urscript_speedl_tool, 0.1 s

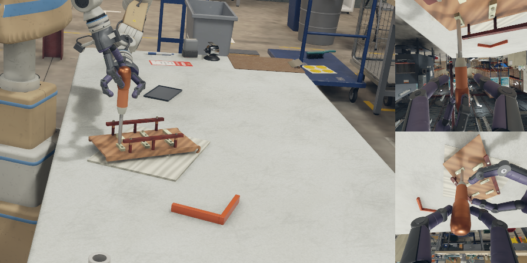R -152 516 1667, 44 89 -6, 14 0 99, 29, tips 0 -23 145, 0 22 145. L -155 565 1703, 12 31 -94, 99 0 12, 49, tips 0 33 146, 0 -32 147. Base. Camera 739, 3 36 93, 100 -9 0

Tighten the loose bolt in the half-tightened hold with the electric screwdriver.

speedl(in_tool([0.000, 0.000, 0.000, 0.00, 0.00, 0.00]), a=5) # right
rq_move(227) # right
set_thumb([0.000, 0.000, 0.000]) # right
set_index([0.000, 0.000, 0.000]) # right
speedl(in_tool([-0.023, 0.001, 0.068, 0.00, 0.00, 0.00]), a=5) # left
rq_move(156) # left
set_thumb([0.000, 0.000, 0.000]) # left
set_index([0.000, 0.000, 0.000]) # left
set_base([0.000, 0.000, 0.00])
